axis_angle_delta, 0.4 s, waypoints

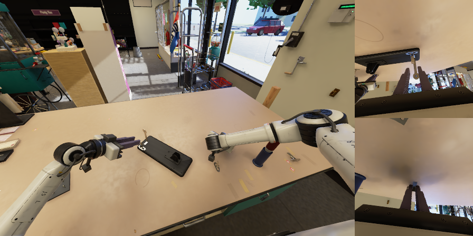R 525 -420 18, 41 -67 -62, 86 51 1, 12. L 578 91 105, 55 -59 -59, 73 68 0, 28. Base. Head -14 40. Camera 153 -21 573, 75 -19 -64, -25 -97 0

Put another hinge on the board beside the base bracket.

right position: -0.1 0.6 2.3; rotation: 0.76 0.65 0.01 2.1; gripper: 0.0
base: 0.0 0.0 0.0
